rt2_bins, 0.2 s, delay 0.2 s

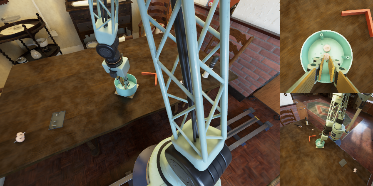R 584 61 83, 17 -17 -97, -71 -70 0, 16. Base. Camera 48 180 669, 56 -25 -79, -41 -91 0

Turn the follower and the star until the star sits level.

0 135 122 129 137 137 129 232 128 128 128
